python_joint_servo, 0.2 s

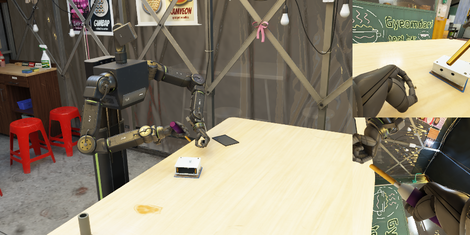R joints 3 31 -29 119 -25 -9 11, 521 -90 187, 94 10 -33, 16 73 67, 0, tips 11 40 100, 17 40 104, 3 37 101, -10 38 102, -23 40 91. L joints 62 49 -103 106 6 -22 122, 490 71 47, -1 -66 -75, -100 3 -1, 0, tips 15 -34 90, 17 -45 91, 6 -37 55, -8 -36 48, -18 -34 44. Torso joints 718. Base. Camera 1445 -1531 837, -54 78 -31, 83 55 -5
right.servo_j([0.046, 0.544, -0.503, 2.071, -0.441, -0.155, 0.191])
right.gripper.move(0.000)
right.move_thumb(0.011, 0.040, 0.100)
right.move_index(0.017, 0.040, 0.104)
right.move_middle(0.003, 0.037, 0.101)
right.move_ring(-0.010, 0.038, 0.102)
right.move_little(-0.023, 0.040, 0.091)
left.servo_j([1.091, 0.854, -1.791, 1.848, 0.101, -0.392, 2.132])
left.gripper.move(0.000)
left.move_thumb(0.015, -0.034, 0.090)
left.move_index(0.017, -0.045, 0.091)
left.move_middle(0.006, -0.037, 0.055)
left.move_ring(-0.008, -0.036, 0.048)
left.move_little(-0.018, -0.034, 0.044)
torso.move(0.718)
base.move(0.000, 0.000, 0.000)

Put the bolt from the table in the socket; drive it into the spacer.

right.servo_j([0.049, 0.549, -0.507, 2.075, -0.438, -0.164, 0.192])
right.move_thumb(0.018, 0.068, 0.083)
right.move_index(0.015, 0.016, 0.089)
right.move_middle(0.004, 0.033, 0.099)
right.move_little(-0.022, 0.039, 0.091)
left.servo_j([0.908, 0.883, -1.602, 1.815, -0.013, -0.253, 2.235])
left.move_thumb(0.015, -0.037, 0.089)
left.move_index(0.017, -0.042, 0.089)
left.move_middle(0.006, -0.038, 0.055)
left.move_ring(-0.008, -0.035, 0.049)
